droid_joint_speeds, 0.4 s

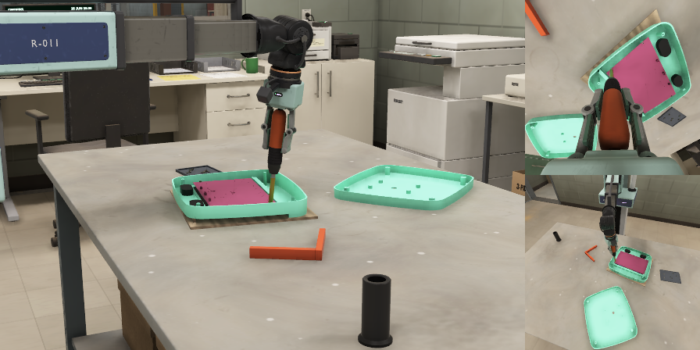R joints -13 89 124 124 8 -91 -30, 722 181 165, -7 14 -99, -68 72 15, 30. Torso joints 675. Base. Camera 56 -1239 473, 40 89 -23, 91 -41 -1

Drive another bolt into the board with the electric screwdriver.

[0.03, 0.00, 0.005, 0.005, 0.02, 0.00, 0.54, 0.79, 0.000, 0.000, 0.000, 0.000]
